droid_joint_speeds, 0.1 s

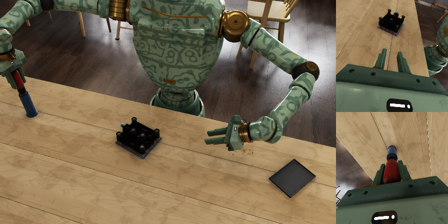R joints 129 76 -119 85 -117 107 -107, 484 -528 175, 0 1 -100, 99 -17 0, 34. L joints 59 70 -63 98 -64 72 -107, 465 247 106, 0 -86 -50, -100 0 0, 30. Torso joints 238. Base. Camera 1168 294 917, -68 -20 -71, -30 95 2

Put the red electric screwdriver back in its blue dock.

[0.00, 0.00, 0.00, 0.00, 0.00, 0.00, 0.00, 1.00, 0.00, 0.00, 0.00, 0.00, 0.00, 0.00, 0.00, 0.73, 0.000, 0.000, 0.000, 0.00]
